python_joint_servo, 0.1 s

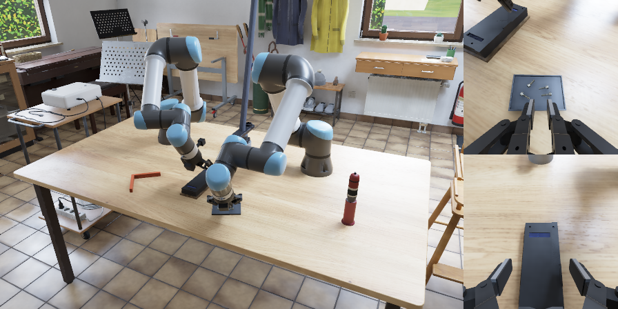R joints 29 29 93 91 74 24, 401 1 73, -58 0 -82, 0 100 0, 85. L joints 2 35 87 86 76 24, 571 212 57, -58 -23 -78, -43 90 6, 20. Camera 1565 768 819, -79 -42 -44, -46 89 -2
right.servo_j([0.509, 0.513, 1.628, 1.590, 1.287, 0.423])
right.gripper.move(0.085)
left.servo_j([0.029, 0.609, 1.522, 1.497, 1.326, 0.418])
left.gripper.move(0.020)

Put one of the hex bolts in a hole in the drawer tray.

left.servo_j([0.070, 0.685, 1.412, 1.356, 1.370, 0.324])
